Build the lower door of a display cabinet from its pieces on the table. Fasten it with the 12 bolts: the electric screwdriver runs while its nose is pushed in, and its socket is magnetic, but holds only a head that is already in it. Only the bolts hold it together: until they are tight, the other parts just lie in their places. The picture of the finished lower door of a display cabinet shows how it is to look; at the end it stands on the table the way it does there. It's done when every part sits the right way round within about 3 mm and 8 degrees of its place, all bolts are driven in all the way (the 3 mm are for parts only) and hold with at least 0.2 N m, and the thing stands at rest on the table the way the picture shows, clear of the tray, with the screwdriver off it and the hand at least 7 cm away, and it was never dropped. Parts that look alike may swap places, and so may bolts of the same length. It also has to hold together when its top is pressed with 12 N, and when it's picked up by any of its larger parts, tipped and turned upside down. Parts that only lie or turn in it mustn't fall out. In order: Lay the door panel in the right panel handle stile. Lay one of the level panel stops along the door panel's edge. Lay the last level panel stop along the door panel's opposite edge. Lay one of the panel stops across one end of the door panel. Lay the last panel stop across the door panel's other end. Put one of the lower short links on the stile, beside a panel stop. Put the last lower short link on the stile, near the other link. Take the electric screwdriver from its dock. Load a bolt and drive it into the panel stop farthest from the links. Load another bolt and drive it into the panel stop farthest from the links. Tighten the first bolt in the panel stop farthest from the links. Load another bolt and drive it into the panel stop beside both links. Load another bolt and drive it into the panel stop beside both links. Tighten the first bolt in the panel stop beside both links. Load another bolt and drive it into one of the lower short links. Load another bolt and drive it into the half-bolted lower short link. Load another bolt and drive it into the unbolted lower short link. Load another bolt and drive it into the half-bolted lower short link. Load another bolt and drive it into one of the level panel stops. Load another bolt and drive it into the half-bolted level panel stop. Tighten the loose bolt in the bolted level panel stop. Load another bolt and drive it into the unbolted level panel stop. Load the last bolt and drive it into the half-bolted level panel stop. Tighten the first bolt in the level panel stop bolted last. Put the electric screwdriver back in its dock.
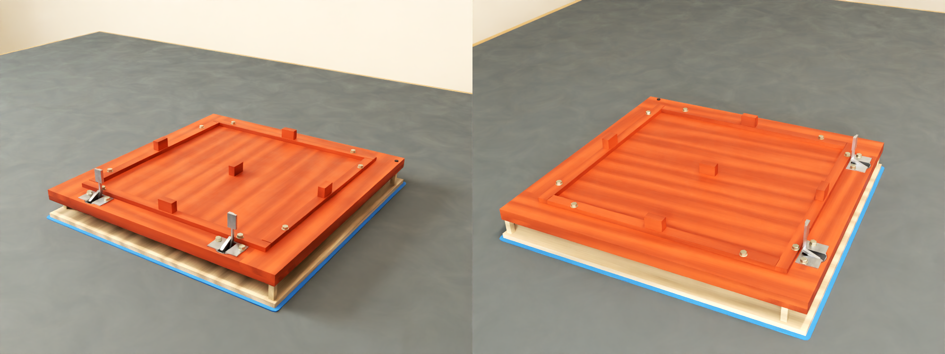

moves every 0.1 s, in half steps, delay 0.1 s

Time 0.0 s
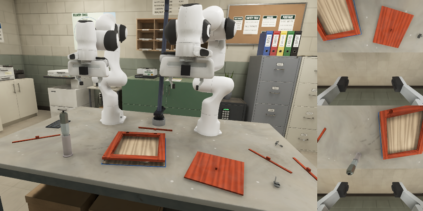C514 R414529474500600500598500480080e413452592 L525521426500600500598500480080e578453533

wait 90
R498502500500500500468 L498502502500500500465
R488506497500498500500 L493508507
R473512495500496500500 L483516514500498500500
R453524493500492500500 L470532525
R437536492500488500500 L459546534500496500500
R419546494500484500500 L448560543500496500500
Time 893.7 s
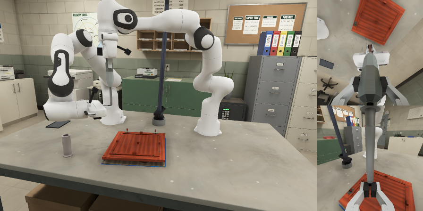C514 R439556478588500548548500412003e371476538 L439507478500600500536500407034e551465518

L500498500500564500500
L500498502500542500500
L500498500500516500500
hold
hold
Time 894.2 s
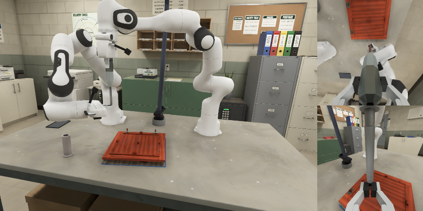C514 R439556478588500548548500412003e371476538 L438507478500600500498500400034e551466517

hold
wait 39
R500500500500500500514
R500500500500500500507
hold
hold
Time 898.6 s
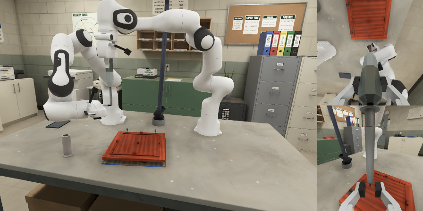C514 R439556478588500548548500412013e371476538 L438507478500600500498500400034e551466517

hold
R496502496
R487504495
R471504493497500506500 L500496500
R457504492491500513500 L500494498
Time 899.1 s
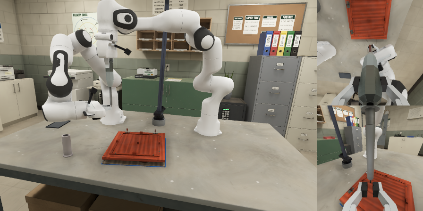C514 R438557478588500548548500412009e371477538 L438507478500600500498500400034e551466517

R439502494484500524500 L501498492
R426500501479500534500 L504508481
R417492510474500545500 L507530467
R413490519471498551500 L508552457
R412484525469496553500 L509576453
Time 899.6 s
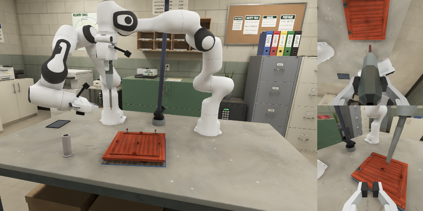C514 R419556478583534545548498412009e377467547 L439511473500600500498500400034e551466515

R412482529467496554500 L509590453
R413480531467498554500 L510600457
R413478535469498555500 L509600465
R415476537469496555500 L505596471
R415478537469496555500e633496565 L506588477
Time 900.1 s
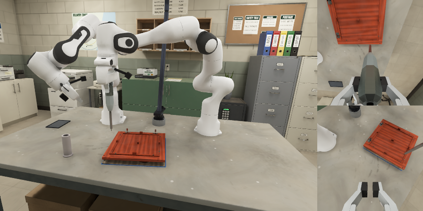C514 R396551486554579529551496414009e405453566 L442536462500600500498500400034e551469509

R413482537469498555500 L505570485
R415484539471496555500 L503552492
R423488536475496551500 L500530496
R437492528478498542500 L500516498
R454496521485498530500 L500502500
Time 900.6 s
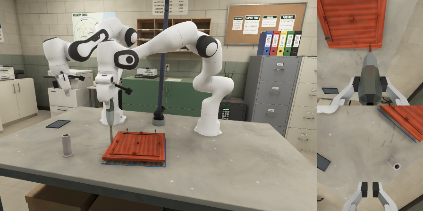C514 R374547495512599506555499416009e435455581 L442551459500600500498500400034e550473505

R471498513490498521500e535514513
R486500505
hold
hold
hold
hold
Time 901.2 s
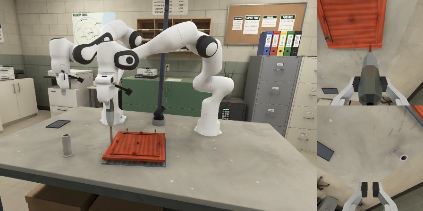C514 R369546497500600500556500417009e442458585 L442551459500600500498500400034e550473505

R500500500
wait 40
L500500500
L500502500
L502508500
L502514500
L502518498
L502516498
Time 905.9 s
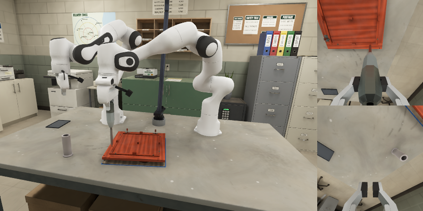C514 R369546497500600500556500417009e442458585 L443553459500600500498500400034e550473504

L502510500
L500508500
L500506500
hold
L500498500
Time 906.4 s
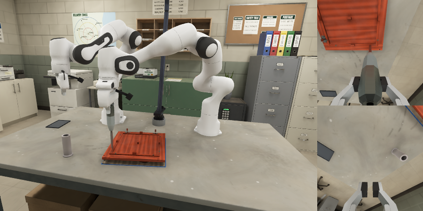C514 R369546497500600500556500417009e442458585 L443557458500600500498500400034e550474504

hold
L500498500
hold
hold
hold
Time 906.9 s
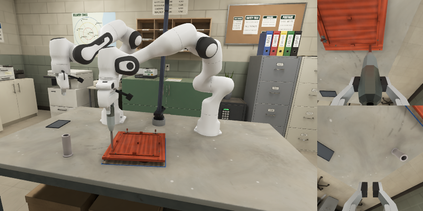C514 R369546497500600500556500417009e442458585 L443557458500600500498500400034e550474504

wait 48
L500498500
L500500500
L498504500
L498506500
L500506500
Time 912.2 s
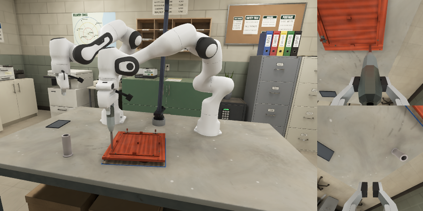C514 R369546497500600500556500417009e442458585 L443558458500600500498500400034e550475503

L500506500
L500508500
L500510500
hold
hold
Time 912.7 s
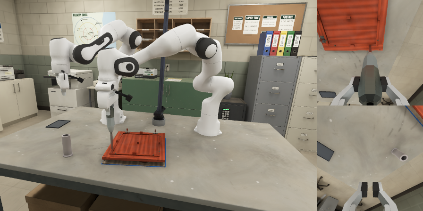C514 R369546497500600500556500417009e442458585 L443559458500600500498500400034e549475503

L502508500
hold
hold
hold
hold
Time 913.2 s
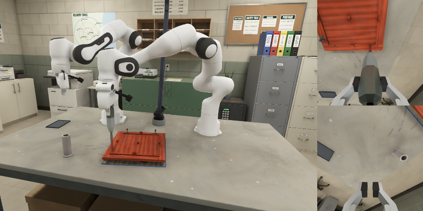C514 R369546497500600500556500417009e442458585 L443559458500600500498500400034e549475503

hold
hold
hold
hold
hold
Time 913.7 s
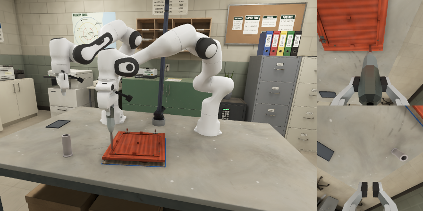C514 R369546497500600500556500417009e442458585 L443559458500600500498500400034e549475503

hold
hold
hold
hold
hold
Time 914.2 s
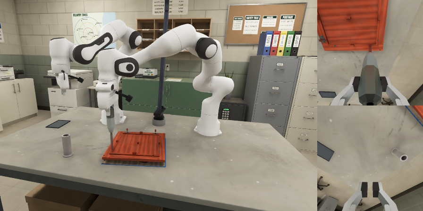C514 R369546497500600500556500417009e442458585 L443559458500600500498500400034e549475503

hold
hold
hold
hold
hold
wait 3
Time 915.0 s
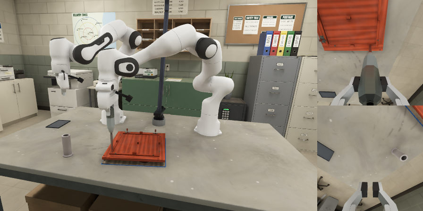C514 R369546497500600500556500417009e442458585 L443559458500600500498500400034e549475503

hold
hold
hold
hold
hold
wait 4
